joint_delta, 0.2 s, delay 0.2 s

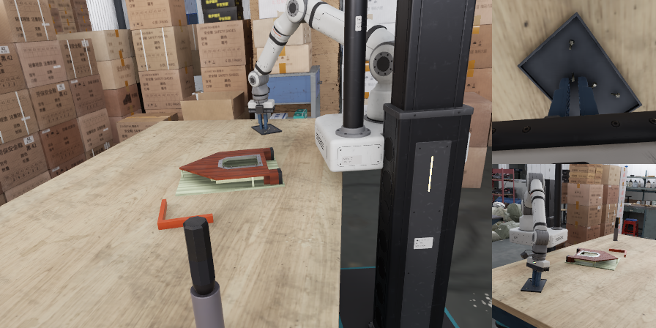R joints -38 59 79 -11 38 61, 594 380 16, 13 -4 -99, -27 -96 0, 11. Torso joints 503. Base. Camera -1004 390 427, 94 5 -34, 2 -100 -8

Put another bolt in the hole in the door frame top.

R500500500500500500497 B500500500
